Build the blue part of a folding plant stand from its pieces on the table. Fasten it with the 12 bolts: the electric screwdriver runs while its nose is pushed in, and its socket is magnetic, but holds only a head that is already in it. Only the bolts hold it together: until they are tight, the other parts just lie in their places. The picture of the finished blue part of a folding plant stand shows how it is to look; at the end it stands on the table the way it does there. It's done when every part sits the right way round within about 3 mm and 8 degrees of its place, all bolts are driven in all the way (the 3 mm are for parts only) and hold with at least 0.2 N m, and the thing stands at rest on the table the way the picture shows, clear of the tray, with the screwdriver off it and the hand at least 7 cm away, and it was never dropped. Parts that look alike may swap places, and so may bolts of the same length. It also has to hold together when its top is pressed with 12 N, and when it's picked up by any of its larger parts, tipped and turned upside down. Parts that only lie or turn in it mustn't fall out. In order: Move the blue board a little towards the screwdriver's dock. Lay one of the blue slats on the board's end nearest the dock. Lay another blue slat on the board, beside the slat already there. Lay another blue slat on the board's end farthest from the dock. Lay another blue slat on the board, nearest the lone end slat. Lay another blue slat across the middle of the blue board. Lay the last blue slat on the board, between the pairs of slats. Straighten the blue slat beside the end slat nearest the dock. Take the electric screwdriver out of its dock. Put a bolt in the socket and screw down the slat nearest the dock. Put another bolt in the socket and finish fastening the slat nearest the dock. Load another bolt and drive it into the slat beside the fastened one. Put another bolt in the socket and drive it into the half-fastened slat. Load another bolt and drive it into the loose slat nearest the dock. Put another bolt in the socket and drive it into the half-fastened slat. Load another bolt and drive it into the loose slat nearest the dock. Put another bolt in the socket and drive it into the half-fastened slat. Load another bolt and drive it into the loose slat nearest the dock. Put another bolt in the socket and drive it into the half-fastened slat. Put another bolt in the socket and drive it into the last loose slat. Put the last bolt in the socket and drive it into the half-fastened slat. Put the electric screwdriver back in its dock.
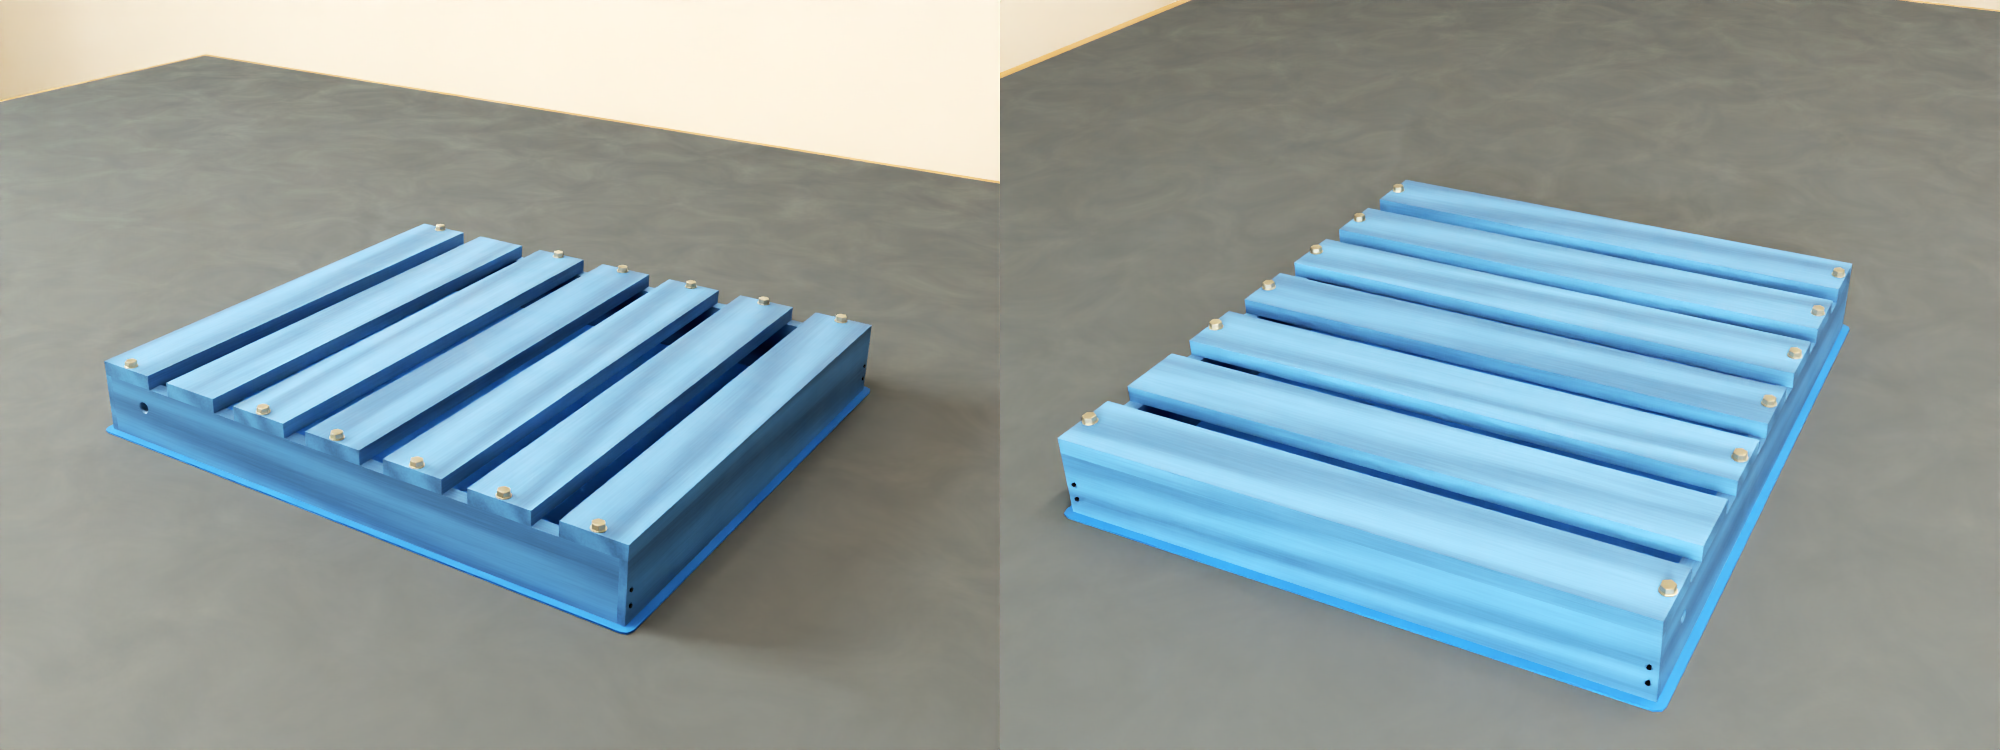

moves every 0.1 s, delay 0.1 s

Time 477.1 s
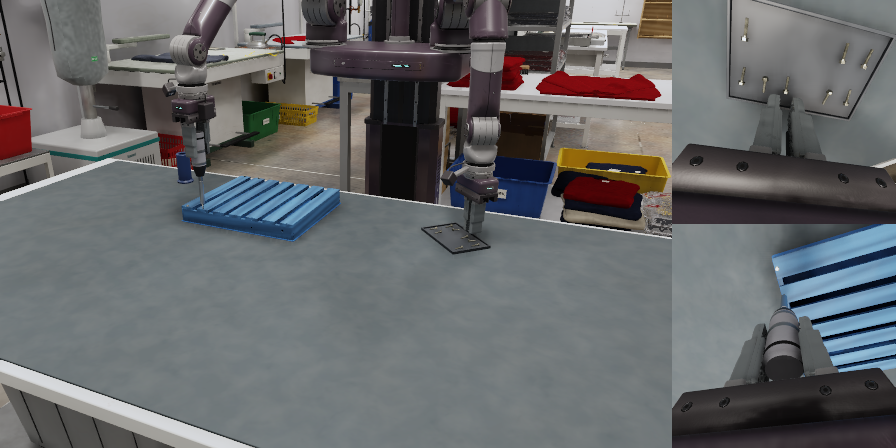C523 R418589570499600501548500588033e449488615 L577628548500600500464500593012e577503563

R499499502
hold
hold
hold
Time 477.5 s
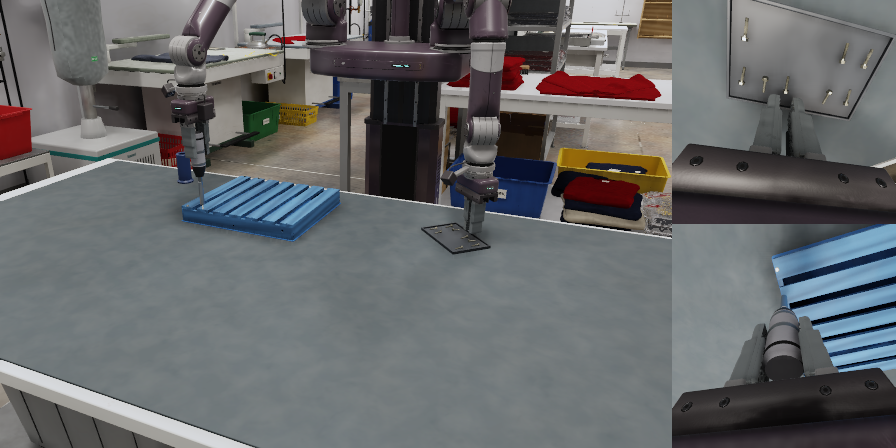C523 R418589571499600500548500588033e449488615 L577628548500600500464500593012e578503563

hold
hold
hold
hold
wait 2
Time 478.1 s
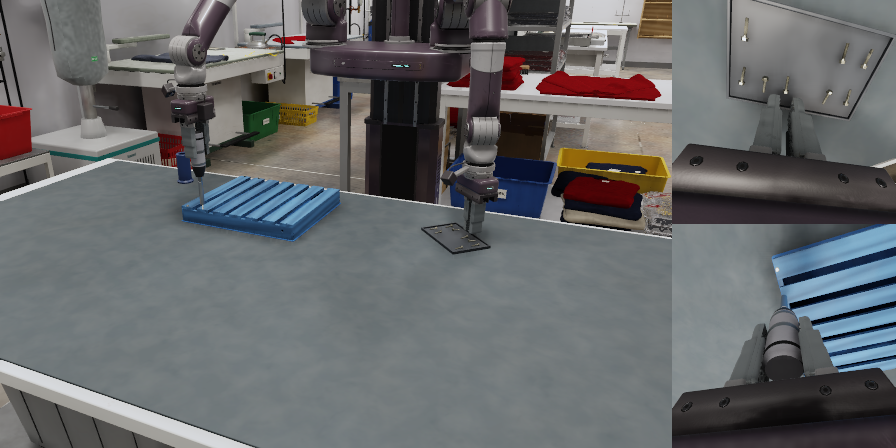C523 R418589571499600500548500588033e449488615 L577628548500600500464500593012e577503563

hold
hold
hold
hold
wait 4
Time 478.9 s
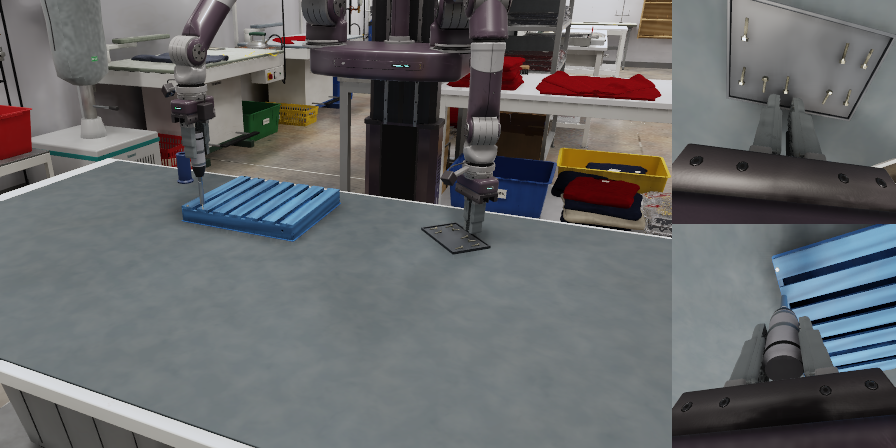C523 R418589571499600500548500588033e449488615 L577628548500600500464500593012e577503563

hold
hold
hold
hold
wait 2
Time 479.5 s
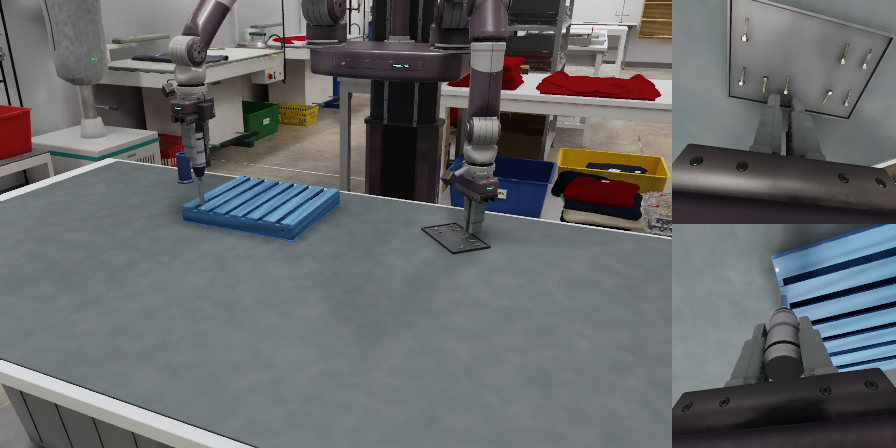C523 R418589571499600500548500588033e449488615 L577628548500600500464500593012e577503563

hold
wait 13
L499499500
R500500501 L497499499
R500502501 L494500498500499500500
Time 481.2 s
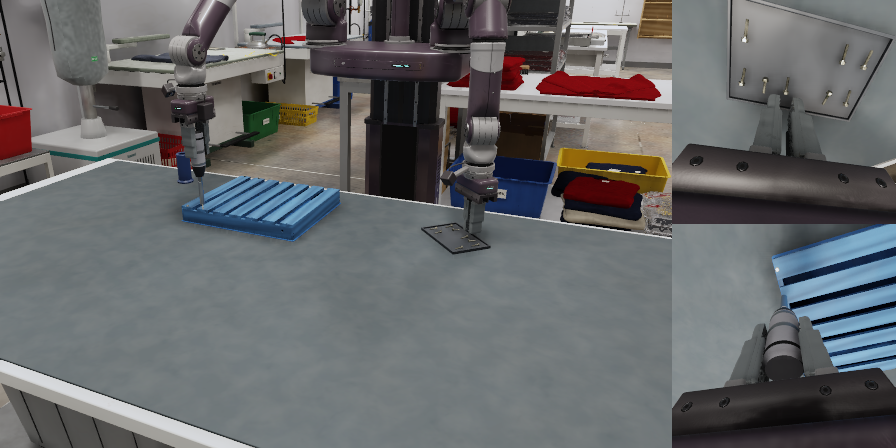C523 R418589571499600500548500588033e449489615 L577628547500600500464500593012e577503563

R500504501 L490501496
R500504501 L488502495
R500504501 L487502495
R500505501 L489503497499499500500
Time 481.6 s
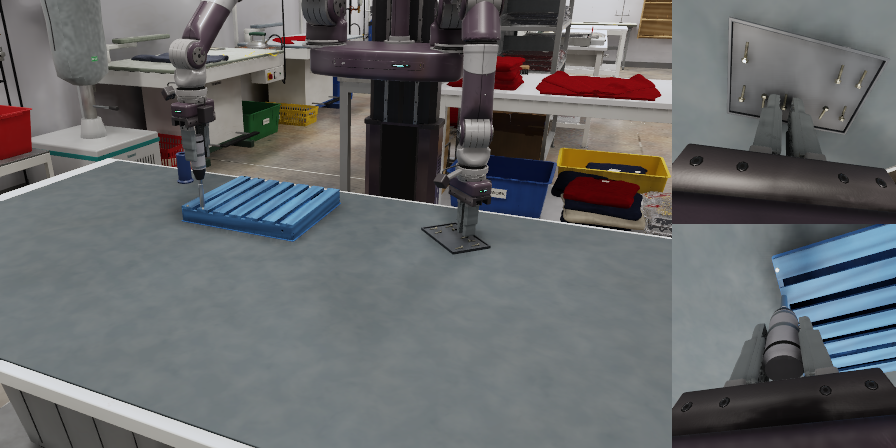C523 R418591571499600500548500588033e449490615 L572629545500600501463499593012e573504563

L493504498
L497504499
R500503501 L499503500500500500500
L499502500
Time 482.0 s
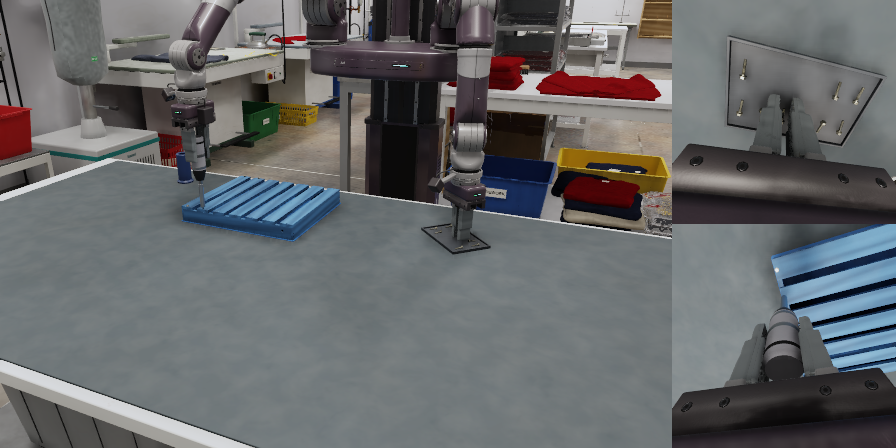C523 R418592570500600501548500588033e449491615 L570631544500600500462500593012e571507563

hold
R500504501 L500500501
hold
hold
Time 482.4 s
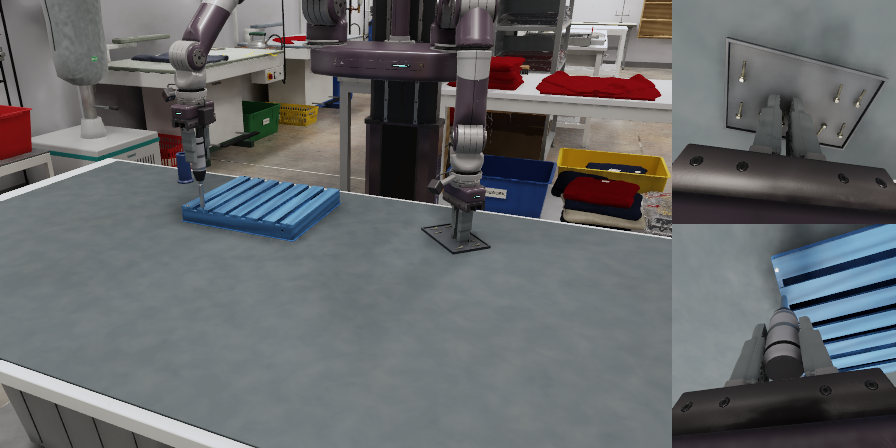C523 R418592570499600501548499588033e449491615 L570632544500600500462500593012e571507563

R499503502
hold
R499503501
hold
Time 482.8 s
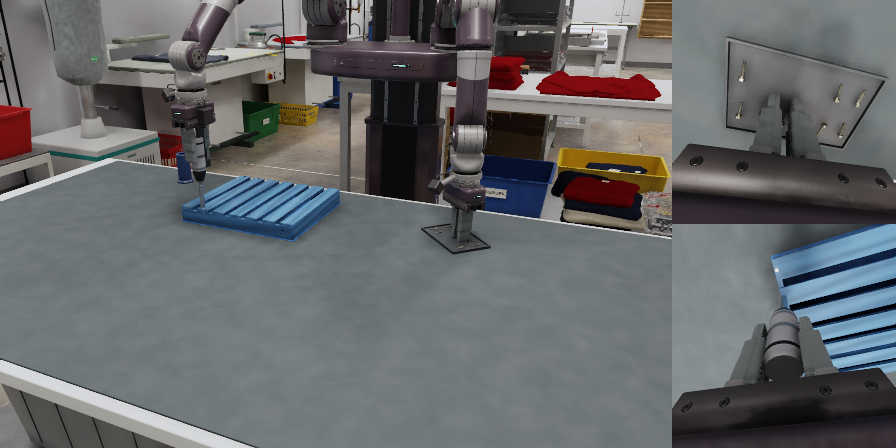C523 R418592570500600501547499588033e448491615 L570632544500600500462500593012e571507563

R500503501
hold
hold
hold
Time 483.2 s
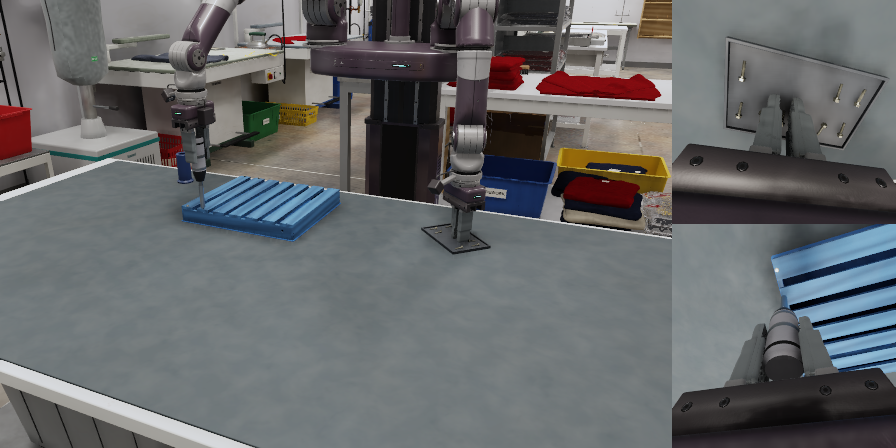C523 R418592570500600501547499588033e448491615 L570632544500600500462500593012e571507563

R500504501
hold
hold
hold
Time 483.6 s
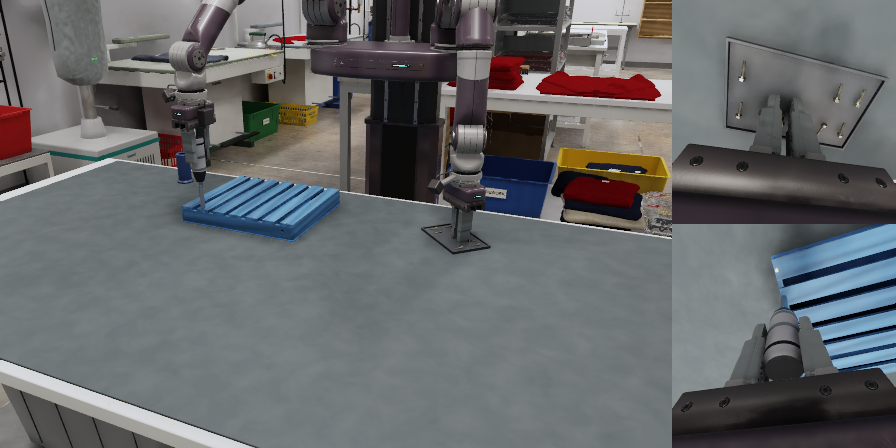C523 R418592570500600501548499588033e448491615 L570632544500600500462500593012e571507563

hold
R499503502
hold
hold
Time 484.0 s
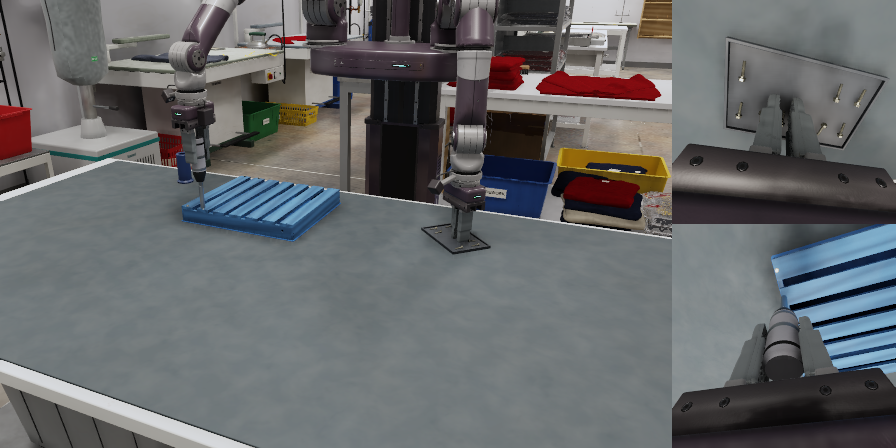C523 R418592571500600501547500588033e448491615 L570632544500600500462500593012e571507563

R500504501
hold
hold
hold
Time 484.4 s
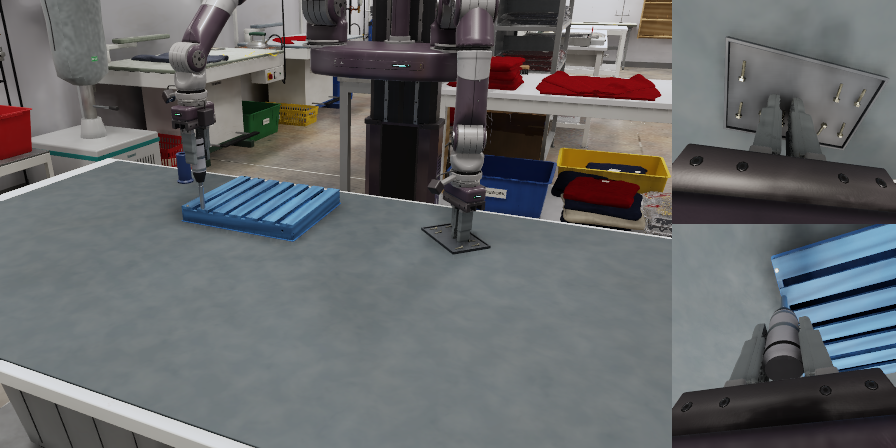C523 R418592570500600501547499588033e448492615 L570632544500600500462500593012e571507563

hold
hold
hold
hold
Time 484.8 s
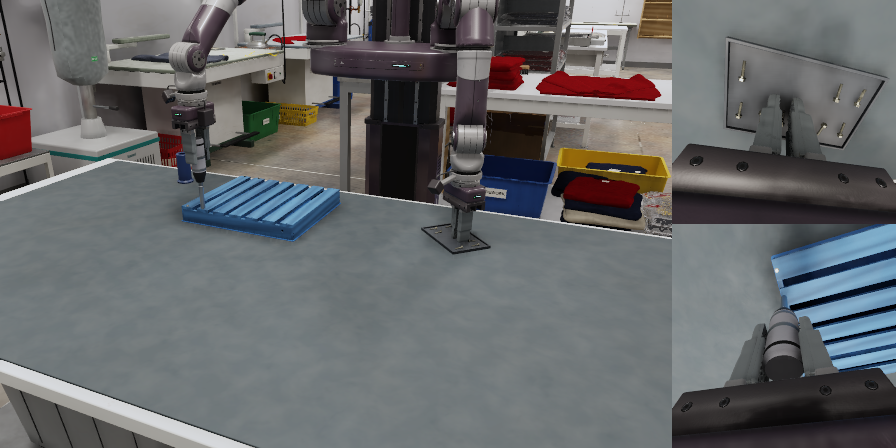C523 R418593570500600501548499588033e448492615 L570632544500600500462500593012e571507563

R499504501
hold
hold
hold
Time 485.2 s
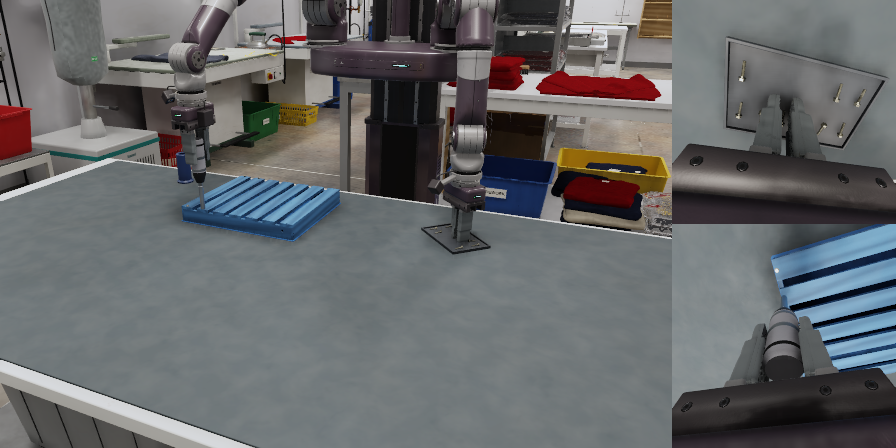C523 R418593570500600501547499588033e448492615 L570632544500600500462500593012e571507563

hold
hold
hold
hold
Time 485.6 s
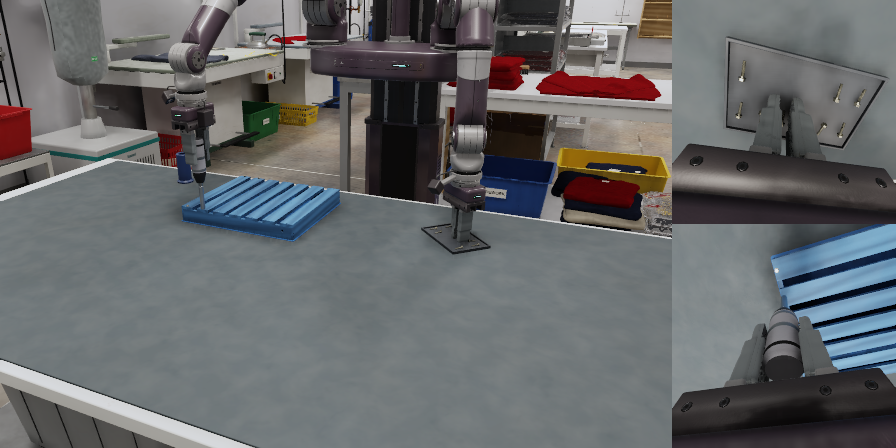C523 R418593571500600501547499588033e448492615 L570632544500600500462500593012e571507563

R500502501499502501500
hold
hold
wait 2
L500499501500500500488
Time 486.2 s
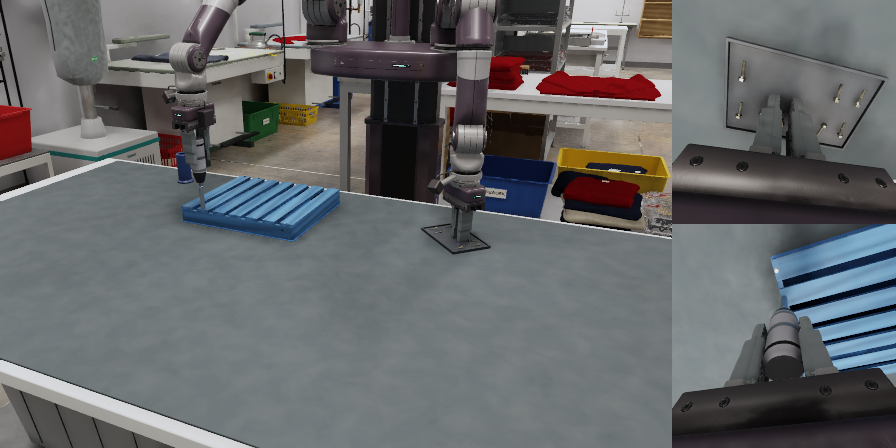C523 R418593571499600501548500588033e448492615 L570632544500600500462500593012e571507563

hold
hold
hold
hold
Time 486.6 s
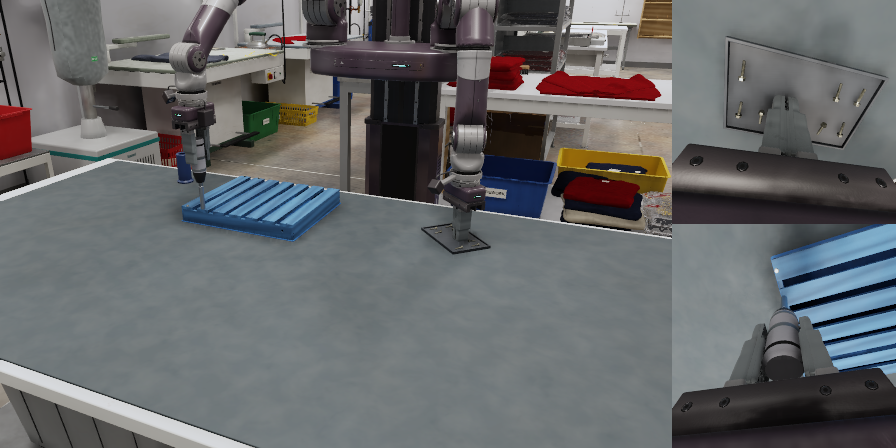C523 R418593571499600501548500588033e448492615 L570632544500600500462500593002e571507563

hold
L499498500
L500496500
L500492501
R499502501 L500488501
R499500501 L500487501
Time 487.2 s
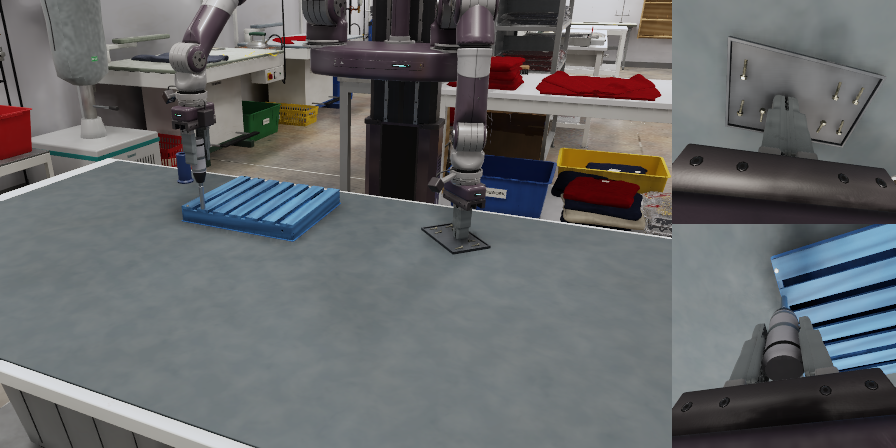C523 R418593571499600501548500588033e448492615 L570630544500600500462500593002e571504563

R499497501 L500489501
R500494501 L499493500
R500490501 L500497501
R500484501
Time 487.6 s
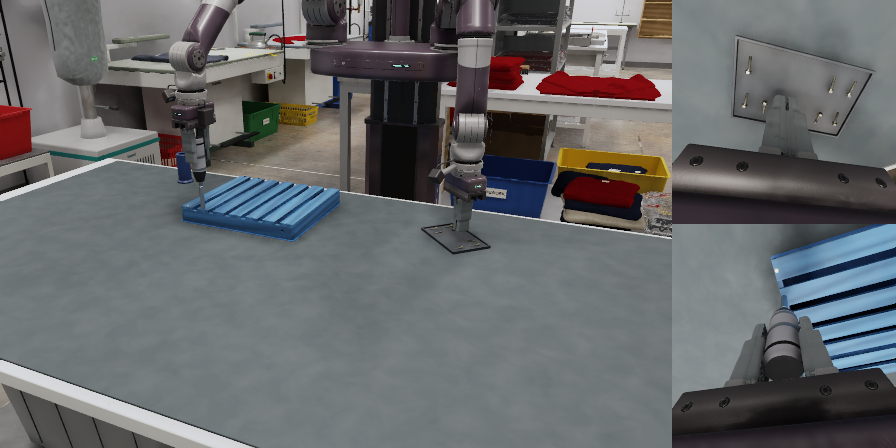C523 R418592571500600500548500588033e449489615 L569626544500600500462500593002e571501563

R501485502
R501488501
R501492501 L500499501
R501494501
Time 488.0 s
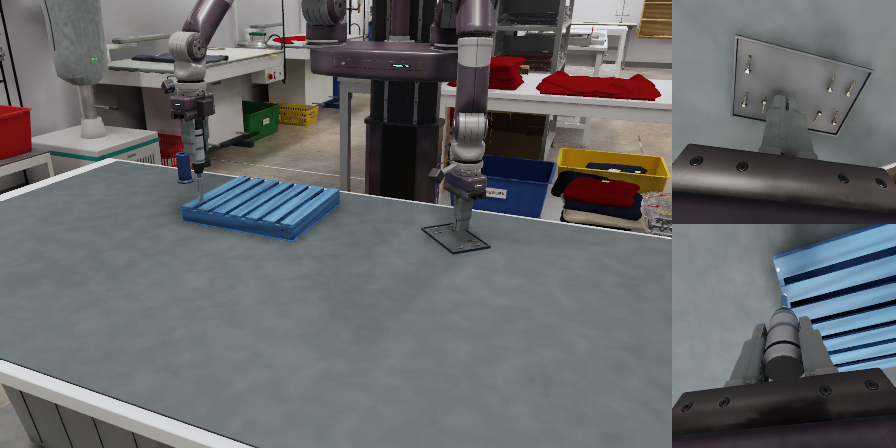C523 R418586571499600500548501588033e449486616 L570626544500600500462500593002e571501563

hold
R500498501
hold
hold
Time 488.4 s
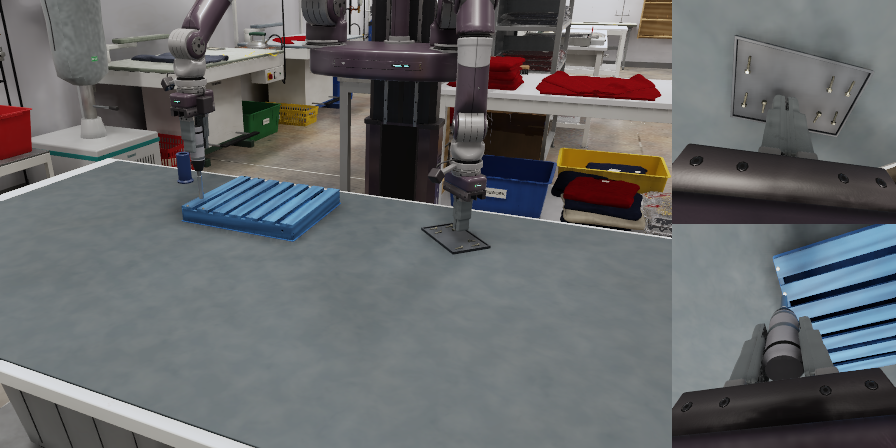C523 R417586571499600500548500588033e449486616 L570626544500600500462500593002e571501563

hold
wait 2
R501497501 L499499501499502500500
R501496501 L498498501498504500500
R501494501 L495498501496507500500
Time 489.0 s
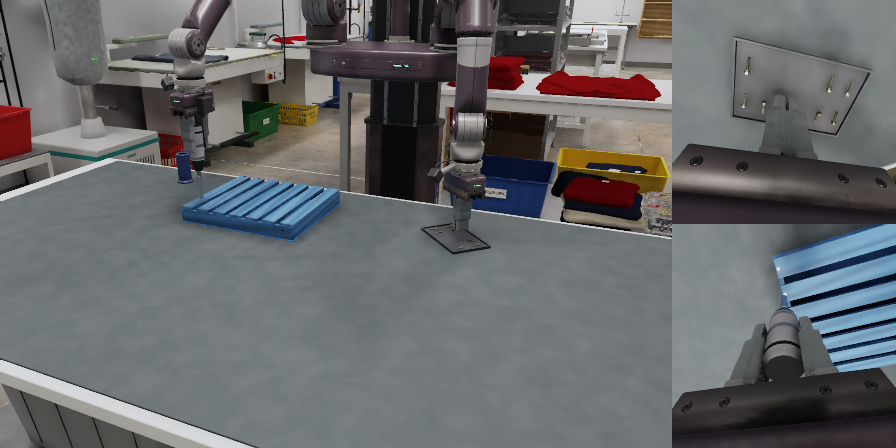C523 R418585570499600500548500588033e449485616 L569625544500600499465501594002e571501563

R501492502 L492497502494511501500
R503490501 L490496503491516501500
R506488501500499500500 L488495503489519500500
R512488500500498500500 L486495503488521499500
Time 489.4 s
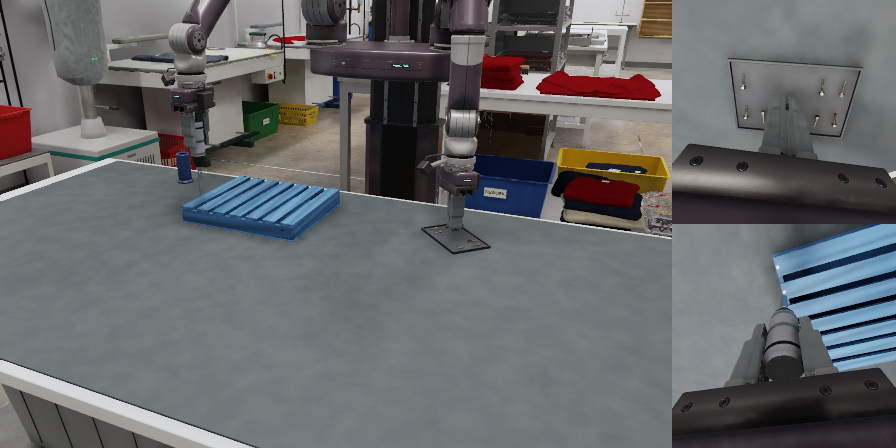C523 R419582570499600500548501588033e451482617 L564624545498599486488514598002e567498565

R518489500500498500500 L486495503488522499500
R524489499500498500500 L486495503487522498500
R530490498500497499500 L485494503487522498500
R532491498500497499500 L485494503487521497500
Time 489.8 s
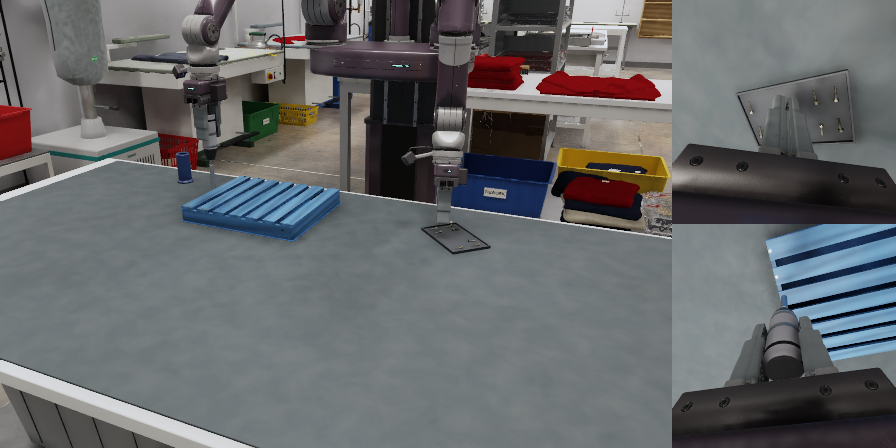C523 R429578570499600500544501590033e457476617 L558622546493595468522532592002e562498568

R533491499500497500500 L485495504487521497500
R534491499500496500500 L485494503486521497500
R534491497500496499500 L485493503486520496500
R534491497500497499500 L485494504486520496500
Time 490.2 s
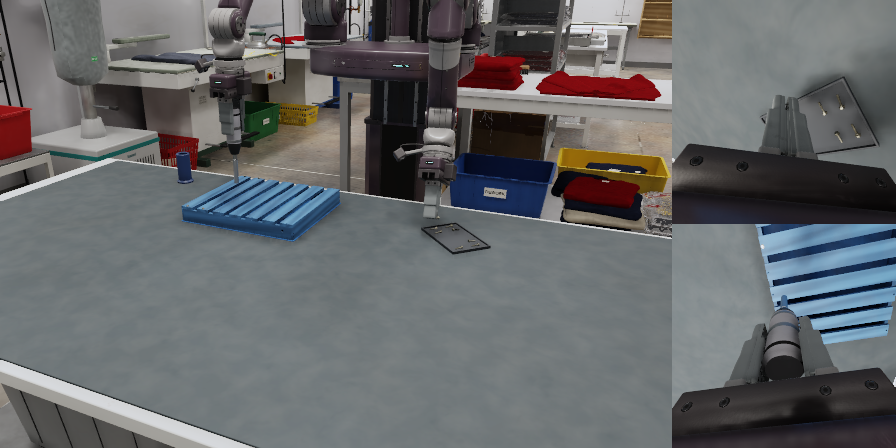C523 R444574568499600500539501592033e465471616 L551619547486587453551547572002e557500570

R534491497500497500500 L485494504486520495500
R534490497500496500500 L484494504485519495500
R534490498500496499500 L484494504484519495500
R534491498500497499500 L484493504484518495500
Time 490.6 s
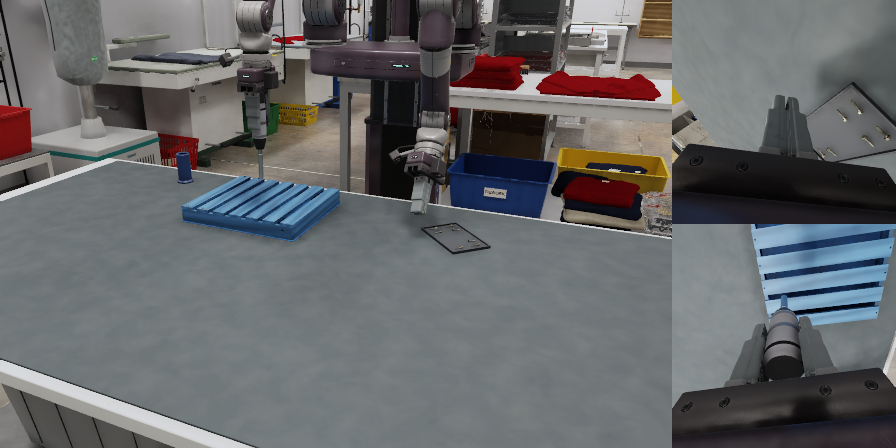C523 R459571566499600500534501594033e474466616 L543617548476576440573555541002e553505573

R534491498500497500500 L484493505484518494500
R533491498500496500500 L483493505483518494500
R533491498500496499500 L483492505482518493500
R534491498500497499500 L482492506481517493500
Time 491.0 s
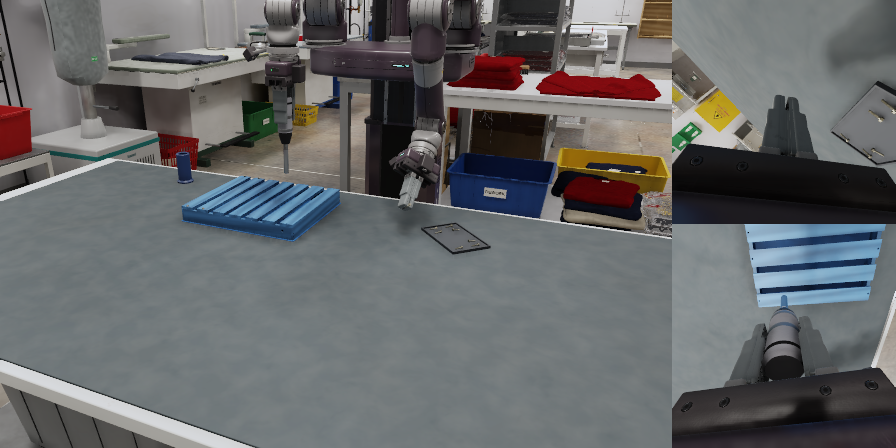C523 R474567565499600500529501596033e482463617 L536614550465562430585553505002e549511576

R534491497500497500500 L482492505480516493500
R533492497500496500500 L482492506480515493500
R534492497500495499500 L482491506480515493500
R537493496500494499500 L483491506479514493500
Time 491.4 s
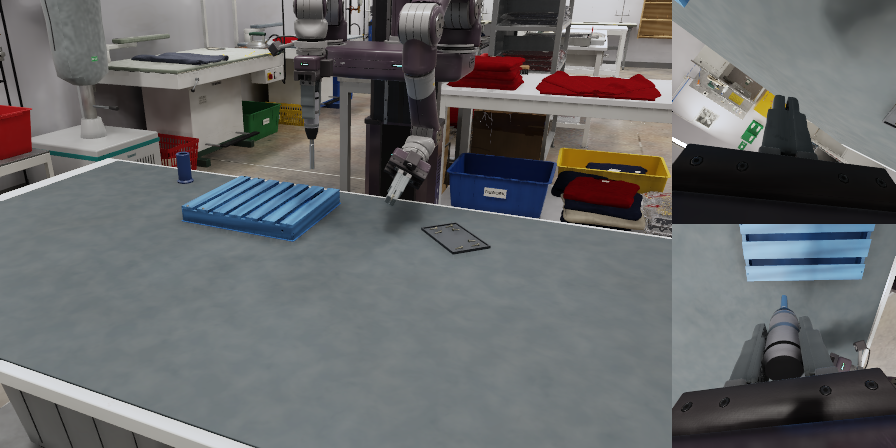C523 R489564563499600500523501597033e490462617 L528610553453544423587539469002e545519580

R539495494500492500500 L483492507479513493500
R540497493500489500500 L483492507480512493500
R541499492500488499500 L483492506480510494500
R538502492499488499500 L485492506482508495500
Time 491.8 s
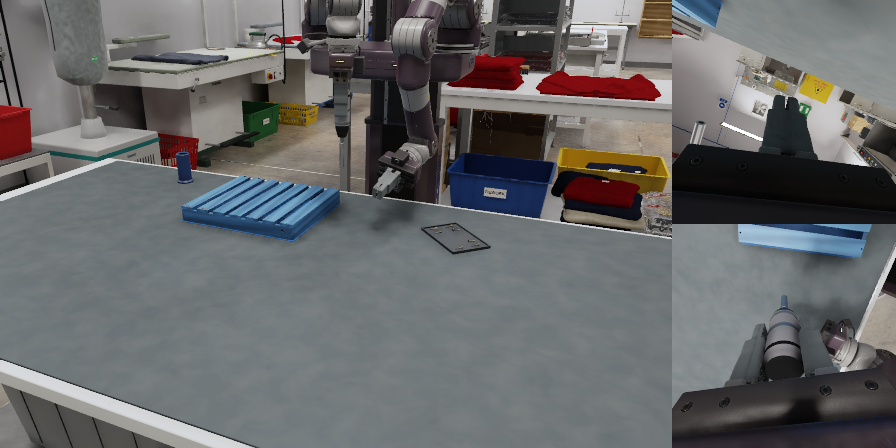C523 R507564560499600500508500600033e500464615 L520607555443525422582516445002e543527584

R532504493499489500500 L488493506485507496500e500510510
R523505495500492500500 L491495504490505497500
R515505497500495499500 L495497503494503498500
R507504499499497499500 L497498502497501499500
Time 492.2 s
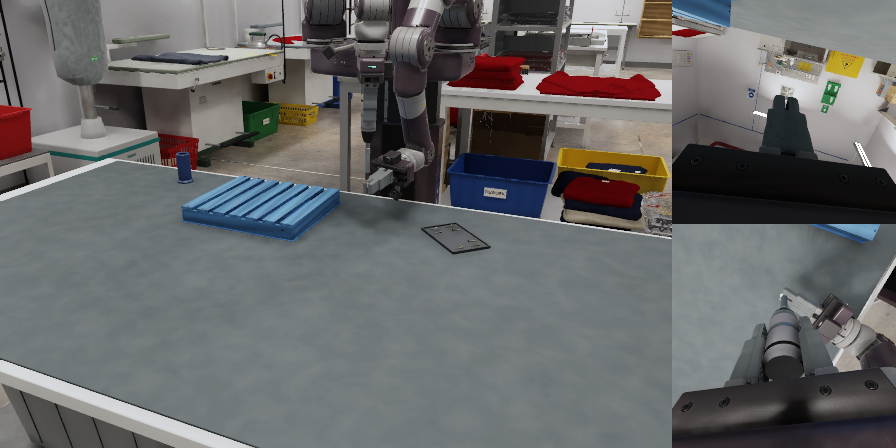C523 R518566557499600500495500600033e506469613 L516605556438514423578502438002e542531587

R502502501
hold
hold
hold
hold
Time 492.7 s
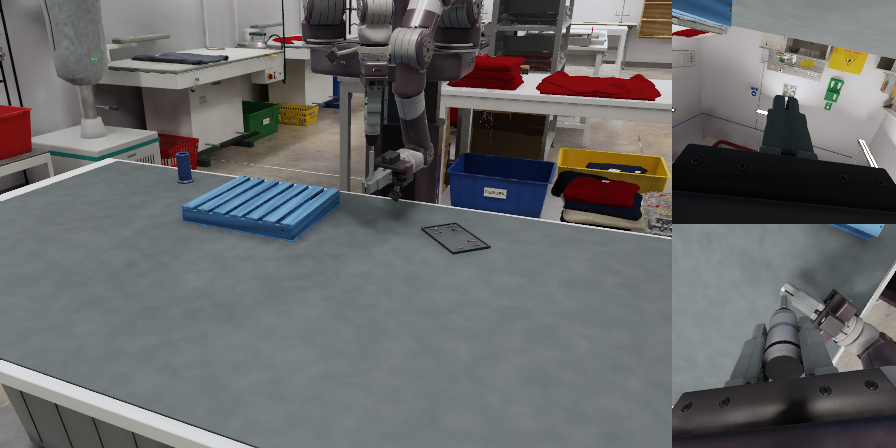C523 R519567557499600499494501600033e506469613 L516605557438514423578501438002e542531588

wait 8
R498499501
R496500501 L500499501499500500500
R494501501
R493502501
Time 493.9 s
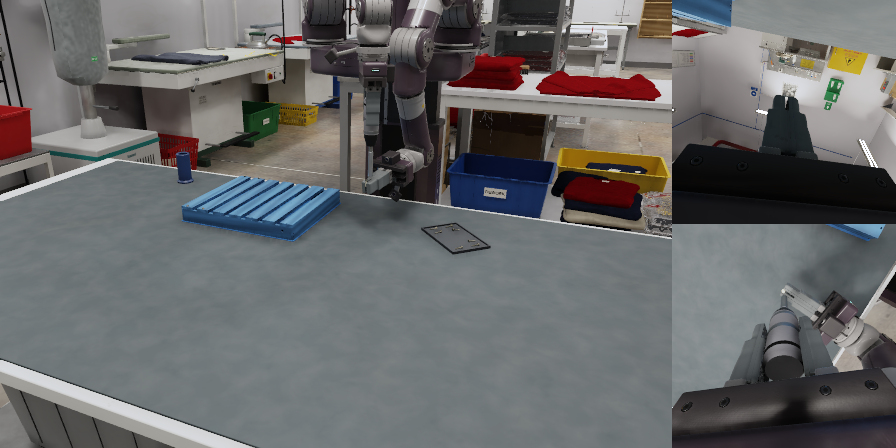C523 R517568557499600499494501600033e505469612 L516605557438514423578501438002e542531588

R494502501
R497501502
R499500502
R500500501
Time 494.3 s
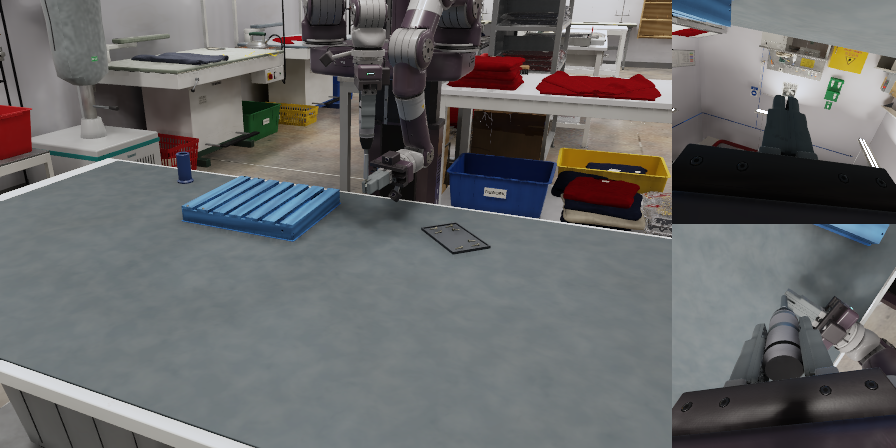C523 R516569557499600499494501600033e505470612 L516605556438514423578501438002e542531588

R500500501
hold
hold
R500499502
hold
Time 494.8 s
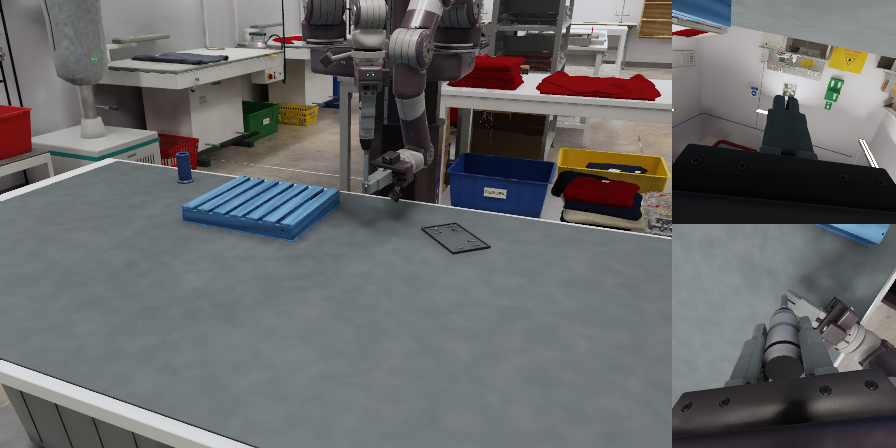C523 R516570557499600499494501600033e505470612 L516605557438514423578501438002e542531588

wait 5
R501499502
hold
R500499502500503500500
R499499501500512500500
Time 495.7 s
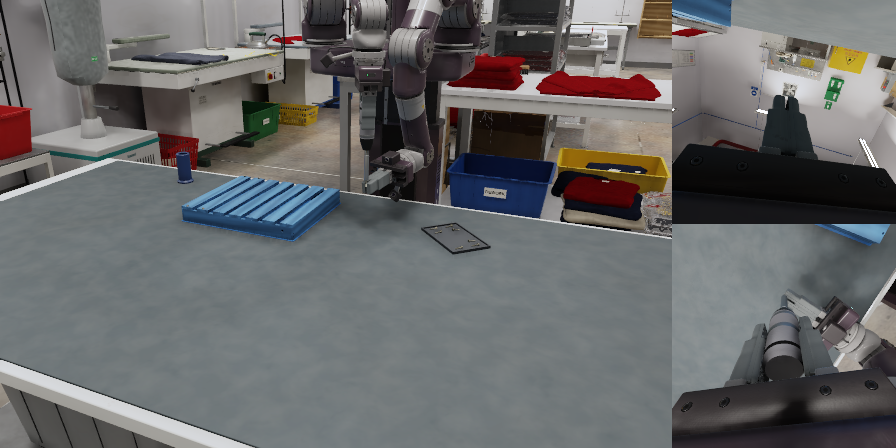C523 R516570557499600499495501600033e505470612 L516605557438514423578501438002e542531588

R499499501500519500500
R499498501500521500500
R499498501500521500500
R500498501500521500500
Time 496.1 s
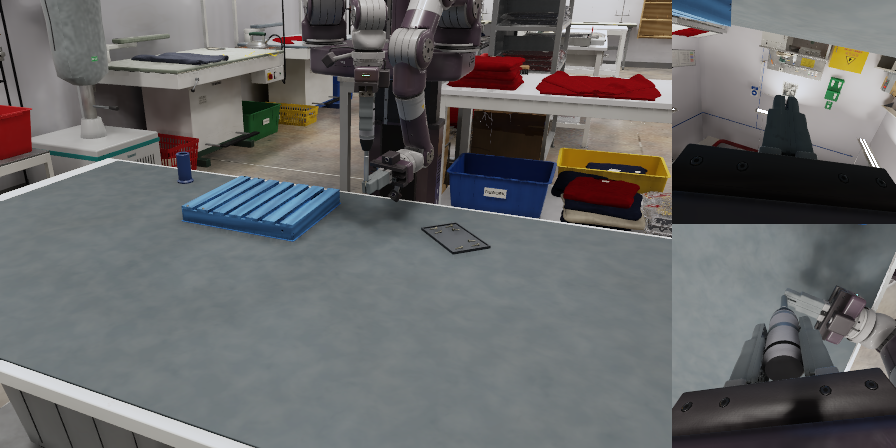C523 R516570557500600499523501597033e505470612 L516605556438513423578501438001e542531588

R500498501500521501500
R500498502500521501500
R500498502500521500500
R499498502500521500500
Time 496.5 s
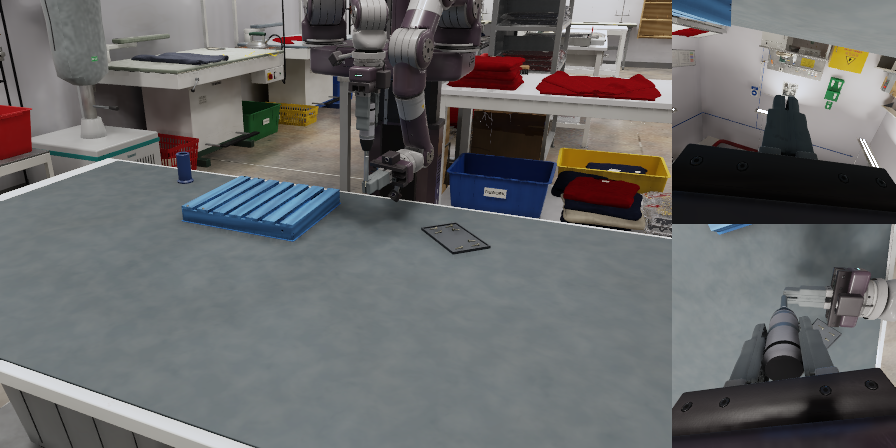C523 R516570557499600500553501585033e505471612 L516605556438513423578501438001e542531588

R499498501500521500500
R499498501500521500500
R500498502500521501500
R500498502500521501500
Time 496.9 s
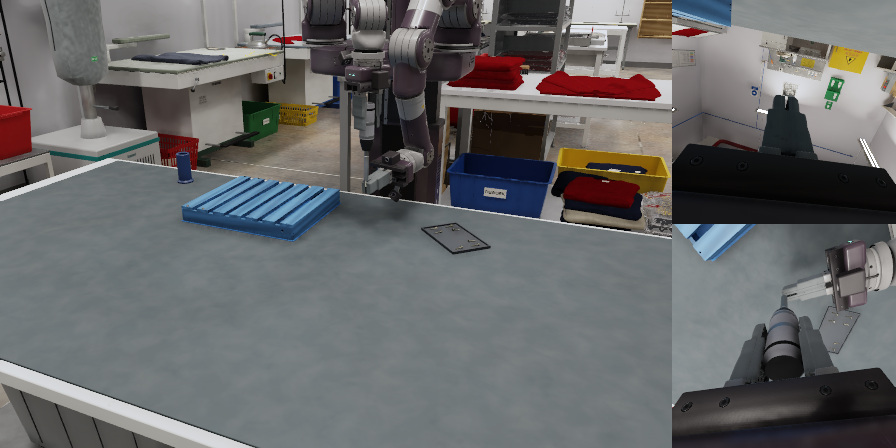C523 R516570557499600500578501563033e505471611 L516605556438514423578501438001e542531588

R500498502500521500500
R500498502500521500500
R500498502500515500500
R499498502501502500500
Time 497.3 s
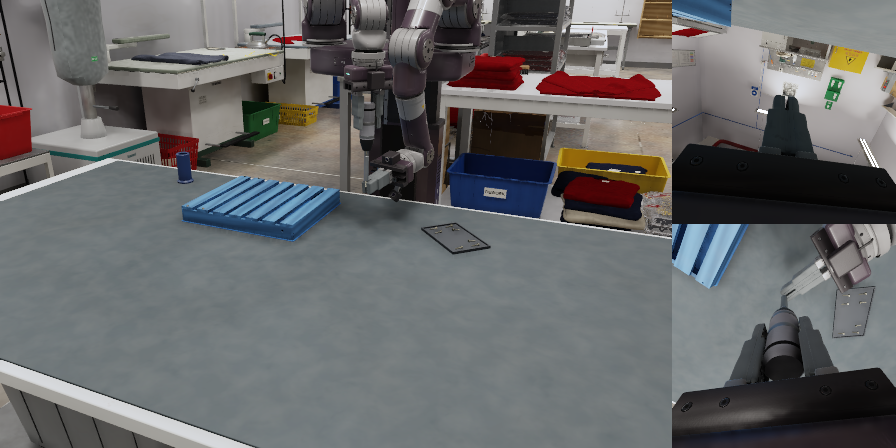C523 R516570557499600500594501535033e505471612 L516605557438514423578501438002e542531588

R499497501501493500500
hold
R500498502
hold
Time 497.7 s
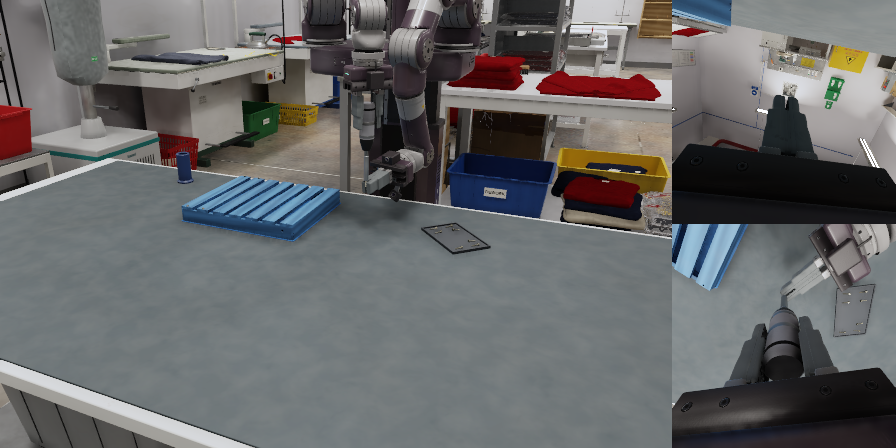C523 R516570557499600500592500539033e505471611 L516605557438513423578501438002e542531588

hold
hold
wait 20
L500500501500500500515
L500500501500500500510
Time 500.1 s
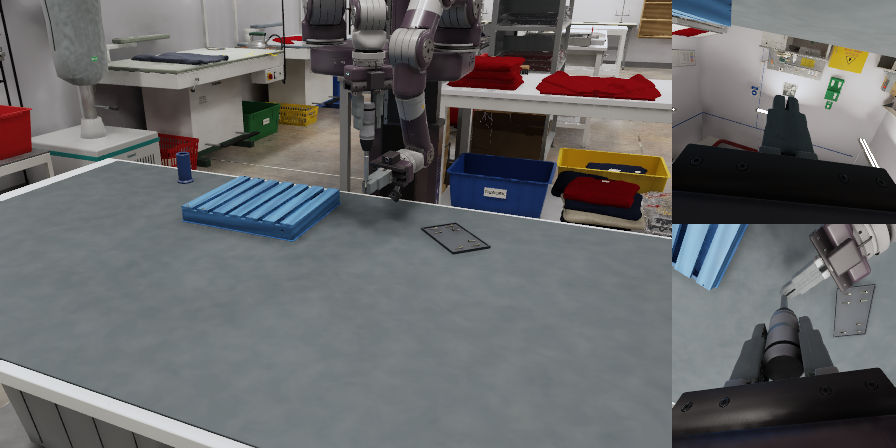C523 R516570557499600500592501539033e505471611 L516605557438513423578501438009e542531588

hold
hold
hold
hold
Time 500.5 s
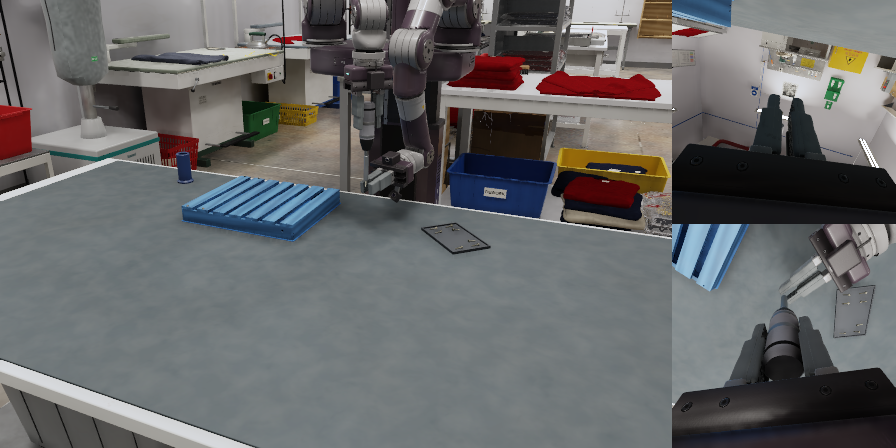C523 R516570557499600501592501539033e505471611 L516605557438514423578501438012e542531588

hold
R500496501 L501498502
R500494501 L502498504
R500493502 L503499506
R498491502 L505499506500500499500
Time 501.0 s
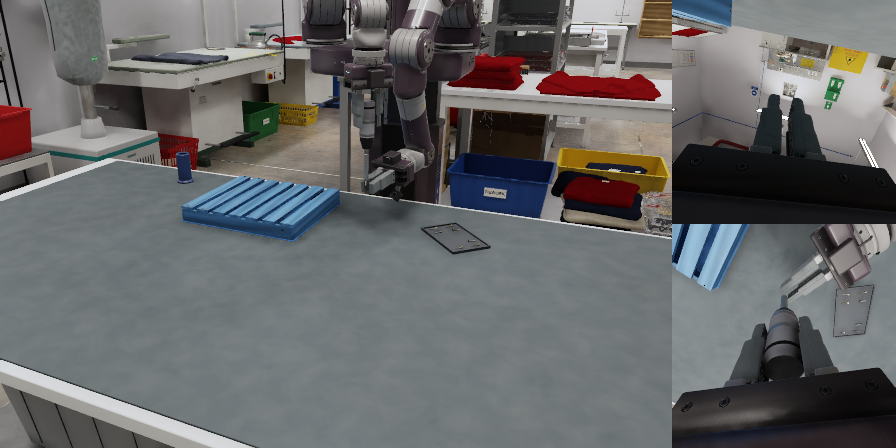C523 R516568557499600501592500539033e505470612 L517605558438514423578501438012e542531588

R497489502499499500500 L508499506501500497500
R492489503500496500500 L511501504502499493500
R484491506501492500500 L514503500504498489500
R476492508500489500500 L516505495505498484500
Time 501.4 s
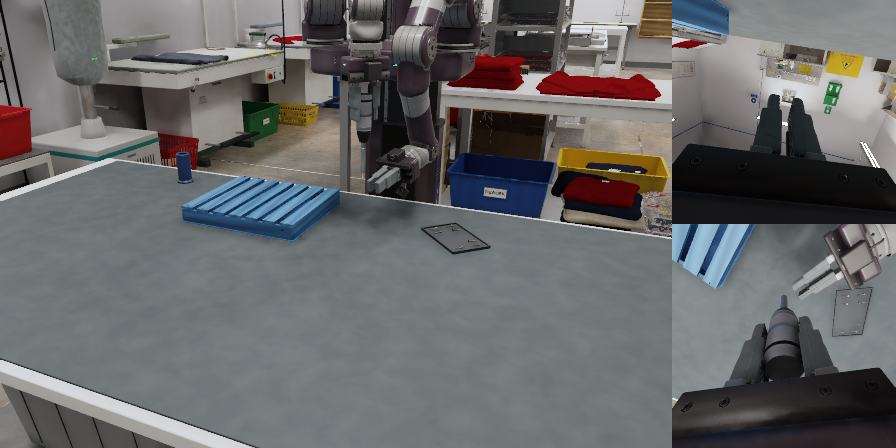C523 R512565558499600501589500545033e502467614 L522606559441523422579495439012e545528586

R468493511500486500500 L518507491507498480500
R464495516500485500500 L521508490509497478500
R463499523501485500500 L523509490511498478500
R465503529501487501500 L524509489512500478500
